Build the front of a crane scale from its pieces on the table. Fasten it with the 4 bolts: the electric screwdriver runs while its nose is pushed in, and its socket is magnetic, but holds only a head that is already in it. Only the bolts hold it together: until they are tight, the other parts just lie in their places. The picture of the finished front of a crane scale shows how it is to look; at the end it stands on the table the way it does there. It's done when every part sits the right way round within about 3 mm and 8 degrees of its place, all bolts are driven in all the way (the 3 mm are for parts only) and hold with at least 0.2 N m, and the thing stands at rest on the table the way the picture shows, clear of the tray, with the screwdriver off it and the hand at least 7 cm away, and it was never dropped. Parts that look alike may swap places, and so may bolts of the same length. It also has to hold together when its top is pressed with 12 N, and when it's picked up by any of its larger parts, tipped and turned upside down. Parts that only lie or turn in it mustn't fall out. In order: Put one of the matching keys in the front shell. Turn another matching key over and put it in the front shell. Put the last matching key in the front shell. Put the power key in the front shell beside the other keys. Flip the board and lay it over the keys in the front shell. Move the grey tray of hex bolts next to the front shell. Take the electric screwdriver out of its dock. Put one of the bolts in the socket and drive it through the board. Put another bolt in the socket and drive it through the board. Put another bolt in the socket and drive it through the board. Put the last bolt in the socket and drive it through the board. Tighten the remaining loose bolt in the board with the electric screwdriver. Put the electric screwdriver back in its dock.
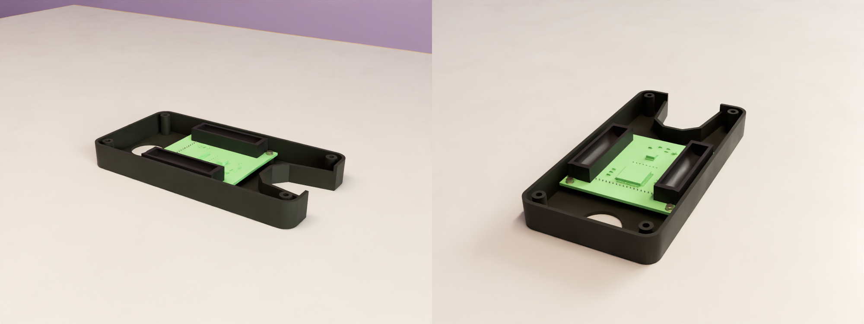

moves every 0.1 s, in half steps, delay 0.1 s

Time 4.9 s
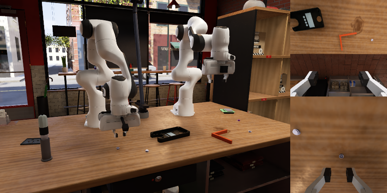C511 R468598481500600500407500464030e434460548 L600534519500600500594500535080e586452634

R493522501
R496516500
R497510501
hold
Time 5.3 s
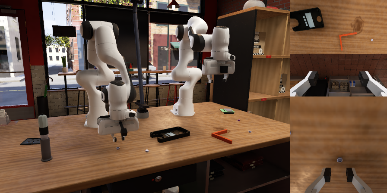C511 R466603481500600500407500464030e435462544 L600534519500600500594500535080e586452634

R500500500
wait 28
R499502502500500500496
R496508505
R494518508
R493528512
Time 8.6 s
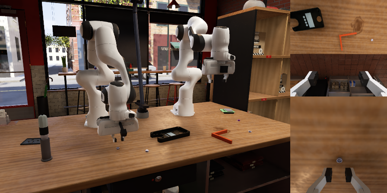C511 R466604482500600500407500464026e436463543 L600534519500600500594500535080e586452634

R492534514
R493532512
R494530508
R498524504
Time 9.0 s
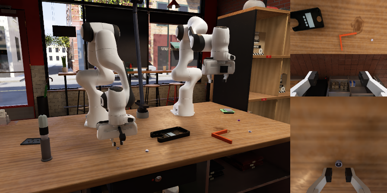C511 R464611484500600500407500464026e437466540 L600534519500600500594500535080e586452634

R499518502
R500512500
R500508500
hold
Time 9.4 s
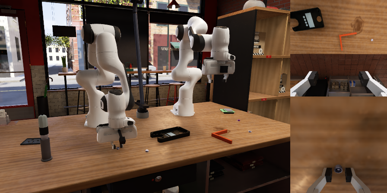C511 R464614485500600500407500464026e439468537 L600534519500600500594500535080e586452634

hold
R500500500
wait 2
R500500500500500500494
hold
R500500500500500500494
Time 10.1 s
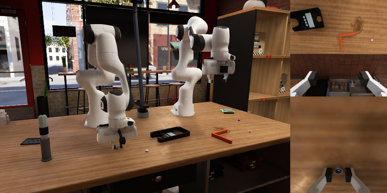C511 R464614484500600500407500464020e439468536 L600534519500600500594500535080e586452634

R500500500500500500494
hold
R500500500500500500495
hold
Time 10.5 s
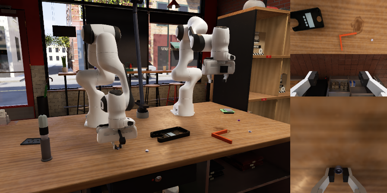C511 R464614484500600500407500464015e439468536 L600534519500600500594500535080e586452634

R500500500500500500495
R500500500500500500504
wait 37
R500496500
R500484500
R501470498
R501454498
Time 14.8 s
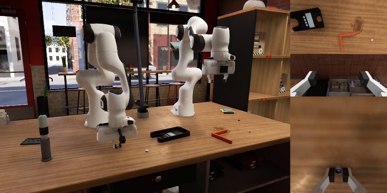C511 R464612484500600500407500464015e438467537 L600534519500600500594500535080e586452634

R510446507
R536442522500498500500
R561454539500496500500
R573474553502494501500
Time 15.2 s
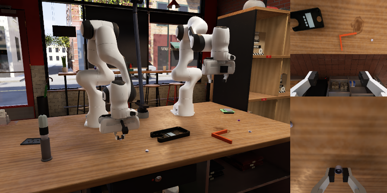C511 R469601487500600499407500463015e435461546 L600534519500600500594500535080e586452634

R577492559
R581498559500496500500
R582498557500494500500
R581498554500494500500
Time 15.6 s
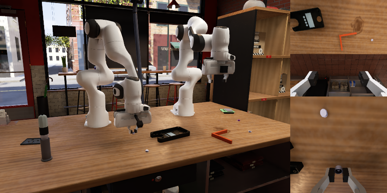C511 R485599499499600499408499461015e439459553 L600534519500600500594500535080e586452634

R583496555501494498500
R583496560501494498500
R583496560501494498500
R583498560500494500500
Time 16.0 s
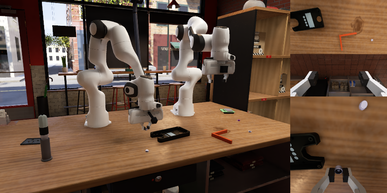C511 R503598511500600500410499457015e444460556 L600534519500600500594500535080e586452634

R583498560
R584498558500496500500
R579502554501494498500
R569510547501494498500
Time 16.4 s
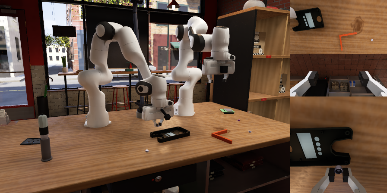C511 R521598524499600499411499454015e451462558 L600534519500600500594500535080e586452634

R554518536
R535526524
R517530512
R506526502
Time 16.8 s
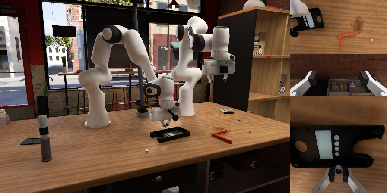C511 R531602531499600500412499452015e458466558 L600534519500600500594500535080e586452634

R502520501
R500516500500498500500
R501510498
R501504498
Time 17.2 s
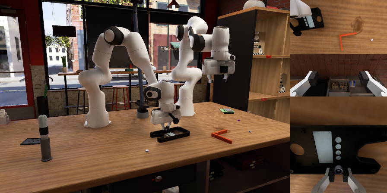C511 R531606531499600500412499452015e461469556 L600534519500600500594500535080e586452634

hold
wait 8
R500502500501500498500
R501508503502500494500
R501514503506500492500
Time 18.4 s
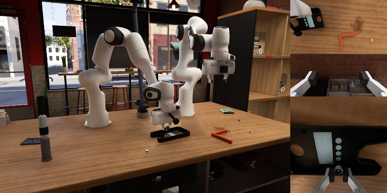C511 R531607531501600500412501452015e462469556 L600534519500600500594500535080e586452634

R501520503508500486500
R502522501509500484500
R499520502508502486500
R500514500505502489500
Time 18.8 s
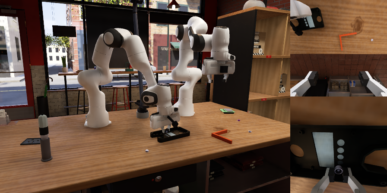C511 R531611531510599506413511452015e462471551 L600534519500600500594500535080e586452634

R500510500503500493500
R500510500502500494500
R500506500
R498506499
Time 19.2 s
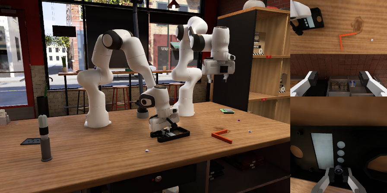C511 R531613531515599508414517453015e461473546 L600534519500600500594500535080e586452634

R498504499
R498504499
R498502499
R496502498
R496504498499500502500
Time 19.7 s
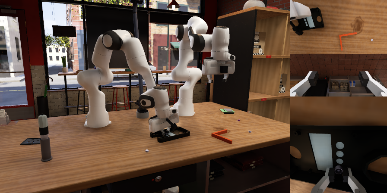C511 R531614531515599508414517453015e461474546 L600534519500600500594500535080e586452634

R496502498498500506500
R500502500495500511500
R500504500492500514500
R502504501490500518500
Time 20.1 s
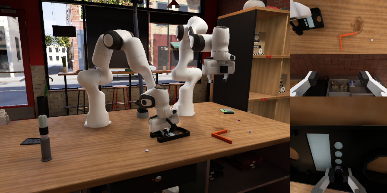C511 R531614531511599506413513452015e463474548 L600534519500600500594500535080e586452634

R504504502490500519500
hold
hold
hold
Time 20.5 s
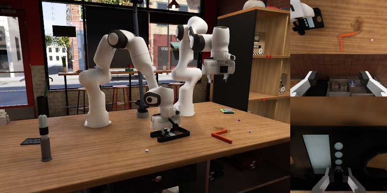C511 R531614531500600500412500452015e467473555 L600534519500600500594500535080e586452634

R500502500 L500500500
Re507500509
R500502500500500500515
R500502500500500500508
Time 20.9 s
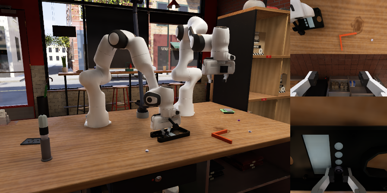C511 R531614531500600500412500452015e467473556 L600534519500600500594500535080e586452634

hold
hold
hold
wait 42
R500494500
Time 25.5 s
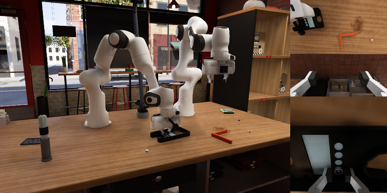C511 R531615531500600500412500452023e468473556 L600534519500600500594500535080e586452634

R498480499
R498464499
R499448497
R494442484499494502507
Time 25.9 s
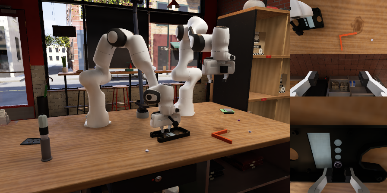C511 R531610531500600500412500452023e465471557 L600534519500600500594500535080e586452634

R481442453499488502500
R468458428499482502500
R460482411500478500500
R457504408502474501500
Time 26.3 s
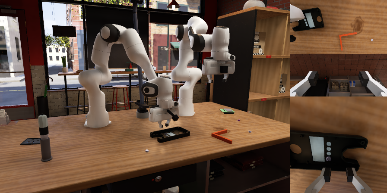C511 R526599520500600499418499443030e457465558 L600534519500600500594500535080e586452634

R455510402502476501500
R457510401500476500500
R457510401498476499500
R458510406498476499500
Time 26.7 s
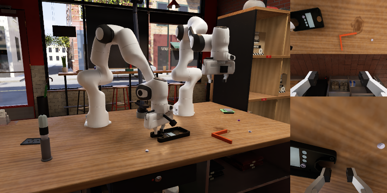C511 R517601500499600500430499428030e454467549 L600534519500600500594500535080e586452634

R460508411500478500500
R465506420500480500500
R470506437500484500500
R478504456498490499500
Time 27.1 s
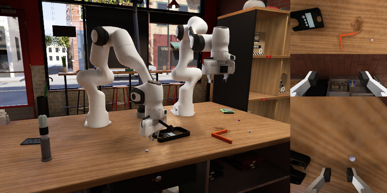C511 R509603482500600500443500418030e451471540 L600534519500600500594500535080e586452634

R483502469498494499500
R488500477498494499500
R490502483
R496502489500498500500
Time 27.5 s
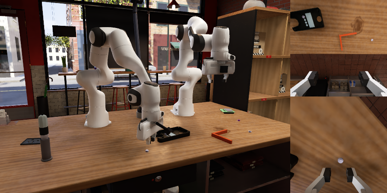C511 R506603475500600499448500415030e449472537 L600534519500600500594500535080e586452634

R496500494
hold
hold
hold
hold
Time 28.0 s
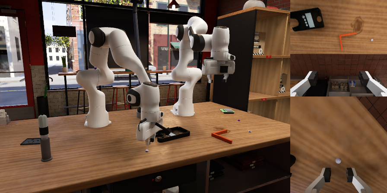C511 R505603474500600499448500415030e448472536 L600534519500600500594500535080e586452634

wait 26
R500500500500500500496
R497506503
R493512506
R487522510
R485528511
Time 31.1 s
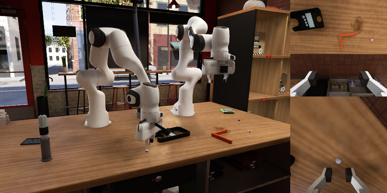C511 R504605475500600500448500415026e449473536 L600534519500600500594500535080e586452634

R485532511
R491530507
R494526504
R497520501
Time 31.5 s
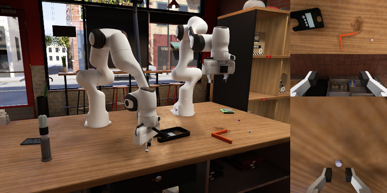C511 R501611477500600500448500415026e450475534 L600534519500600500594500535080e586452634

R500514500
R502510501
hold
hold
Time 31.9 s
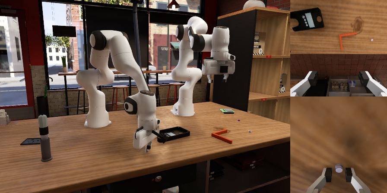C511 R501614477500600500448500415026e451477532 L600534519500600500594500535080e586452634

R500500500
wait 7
R500500500501500503494
hold
R500500500500500500500
hold
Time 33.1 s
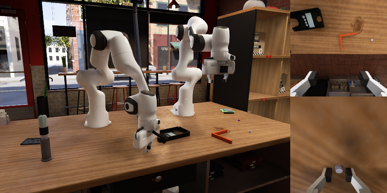C511 R501614477499600500448499414025e451477533 L600534519500600500594500535080e586452634

R500500500500500500494
hold
R500500500500500500495
hold
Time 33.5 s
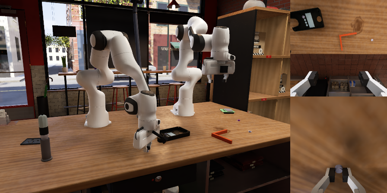C511 R501614477499600500448499415014e451477533 L600534519500600500594500535080e586452634

hold
hold
R500500500500500500496
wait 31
L500500500500500500460
R500492500 L494504499498500506460
R500480500 L486512498494500513460
R500462500 L476524496492500525460
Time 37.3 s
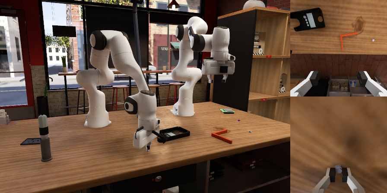C511 R501613477499600500448499415012e451477533 L599535519497600499593503535068e586452634

R500450500501502498500 L466532494488500534466
R509438504504514491500 L450544494482500547500
R519432512511534479500 L434552491477500560500
R526440520520550469500 L428558491475500570500
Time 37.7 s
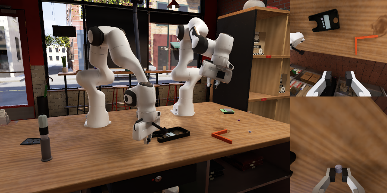C511 R502602478504600501442503419012e447471537 L590543517469594489589533533027e587452634

R527458524526556465500 L427558488472500571500
R528472525530558465500 L429558487472498571500
R528474527534558467500 L430562490474498571500
R529472528540556467500 L430562490474498571500
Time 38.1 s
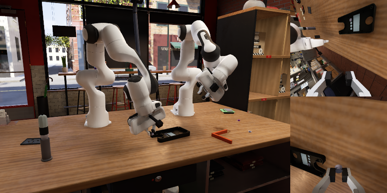C511 R508593483531594512419533452012e439466540 L575555515428564473560577522027e589453625

R530472526544552469500 L431562488474498571500
R531474524548550470500 L432554486473498567500
R531474524551548472500 L432546486477498560500
R531474524555546473500 L437530484484498543500
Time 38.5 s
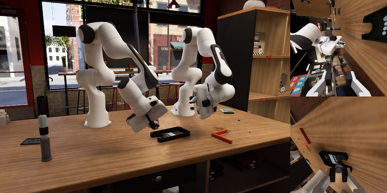C511 R514588488557579522419559499012e433465539 L560567512408517465516599505027e593462605

R529474523559542475500 L448518484492498525500
R529474523560538476500 L461506485495500511500
R530474522563534475500 L469502491
R531472524567530476500 L479500493
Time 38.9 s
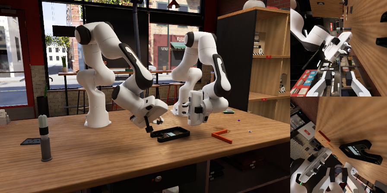C511 R520582494577556530437561548012e430466536 L550571509406500465500600499027e595470594

R529470523569526477500 L485500494
R528470525570522478500 L491502496
R527472523570518478500e475530461
R533474525570512480500
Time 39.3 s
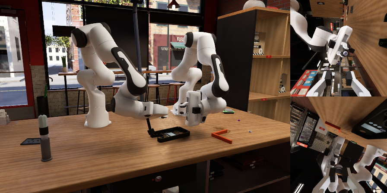C511 R526576499590527535457536583012e426469531 L547571508406500465500600499027e594471593

R539474530567508481500
R544478530552504485500
R545488522530502491500
R539496515512500497500
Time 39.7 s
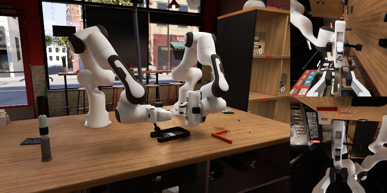C511 R535571504593502536464503593012e424476524 L547571508407500464500600499027e594471593

R530500511
R522500509
R517500507
R510500502
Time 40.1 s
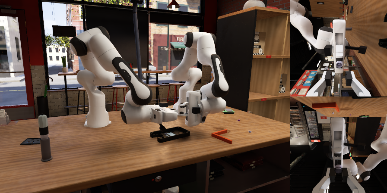C511 R541571507593500537463500593012e426478521 L547571508407500464500600499027e594471593

R504500502
hold
hold
hold
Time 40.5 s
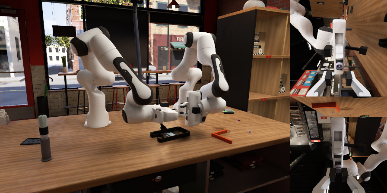C511 R542571507593500536464500593012e427479521 L547571508407500464500600499027e594471593

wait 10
L496500498
L490500498
L484502497
L484502497
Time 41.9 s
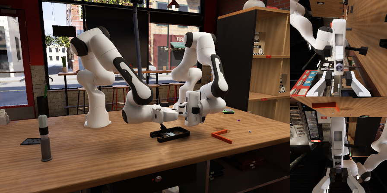C511 R542571507593500536464500593012e427479521 L546571508407500464500600499027e593471593

L486502496
L491500496
L493500497
L494498498
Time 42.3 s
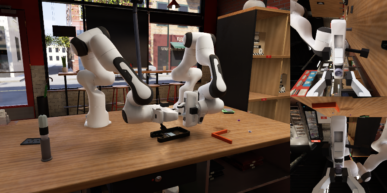C511 R542571507593500536464500593012e427479521 L543571507406500465500600499027e592471592

L494500498
hold
hold
hold
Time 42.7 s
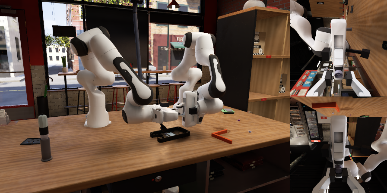C511 R542571507593500536464500593012e427479521 L542571507407500465500600499027e592471592

hold
Le511500500
L500498500500500500494
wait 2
L500500500500500500494
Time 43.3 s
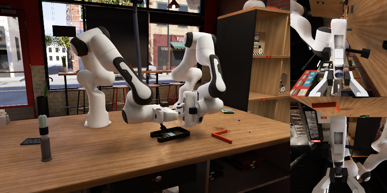C511 R542571507593500536464500593012e427479521 L542571507407500464500600499021e593471593

hold
L500500500500500500494
hold
hold
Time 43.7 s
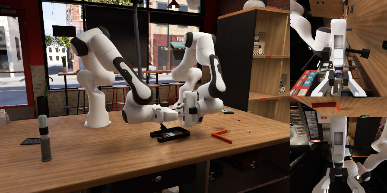C511 R542571507593500536464500593012e427479521 L542571507407500464500600499016e593471592

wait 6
R500500500500500500514
hold
hold
hold
hold
